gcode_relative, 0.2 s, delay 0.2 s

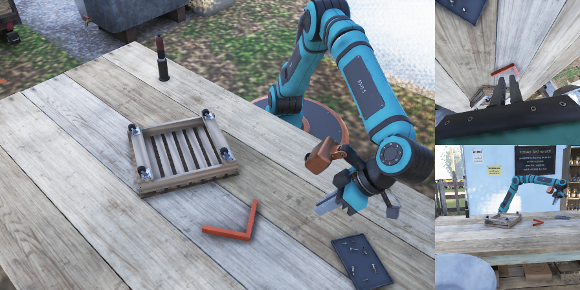R 695 537 168, 32 -49 -81, 92 36 15, 10. Base. Camera 1260 757 889, -52 -52 -68, -69 72 -1

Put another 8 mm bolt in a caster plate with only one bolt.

G91 G1 X-3.5 Y36.5 Z-26.5 A-3.5 B0.2 C2.5 S10.2
